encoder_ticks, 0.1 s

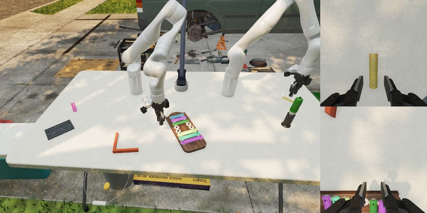R joints 65 47 60 108 -51 58 -46, 444 -120 82, -2 4 -100, -91 -41 0, 30. L joints -94 34 -19 114 19 34 23, 125 724 67, 0 0 -100, -63 77 0, 44. Camera 1209 -29 790, -78 -9 -62, -9 100 -3
2782,2582,2731,3275,1463,2705,1519,30,978,2440,1836,3345,2265,2437,2312,44

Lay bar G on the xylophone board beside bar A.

2782,2582,2731,3275,1463,2705,1519,30,989,2455,1845,3344,2271,2423,2303,24
